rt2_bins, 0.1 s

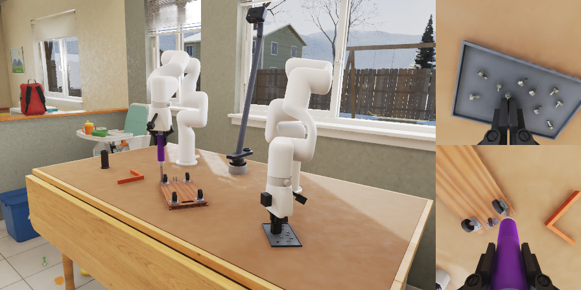R 412 -142 218, -1 -1 -100, 43 -90 1, 31. L 462 492 28, 0 0 -100, 47 88 0, 2. Camera 1305 929 500, -76 -62 -21, -64 77 2

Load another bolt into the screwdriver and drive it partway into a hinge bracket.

0 128 128 128 128 128 128 255 128 128 130 128 128 128 253
